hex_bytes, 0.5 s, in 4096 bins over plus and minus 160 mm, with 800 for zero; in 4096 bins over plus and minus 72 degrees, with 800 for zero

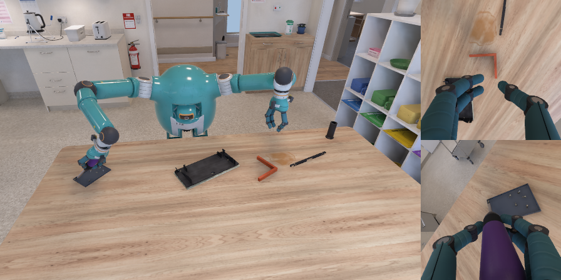R -543 709 871, -62 77 16, 63 36 69, 24, tips 0 -19 143, 12 23 146, -12 21 146. L 294 564 969, 0 100 0, 53 0 -85, 24, tips 0 21 145, 12 -20 147, -12 -20 147. Base. Camera 1586, 0 55 84, 100 0 0

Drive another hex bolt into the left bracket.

5C699D85C8BAA2159BED5800800800800800800800800800800800800800800800CF3800800800800800800800800800800800800
